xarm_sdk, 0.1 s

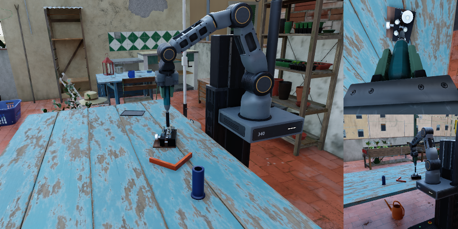R -29 -420 1008, -17 2 -98, 8 100 1, 29. Base. Camera 1003 -742 1277, -90 30 -32, 32 95 -3
arm.set_servo_cartesian([-28.8, -420.3, 1007.9, 179.5, -10.1, 175.7])
arm.set_gripper_position(267)
base.move(0.0, 0.0, 0.0)

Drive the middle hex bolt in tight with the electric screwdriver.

arm.set_servo_cartesian([-28.5, -420.5, 1008.0, 179.5, -10.2, 175.6])
arm.set_gripper_position(1)
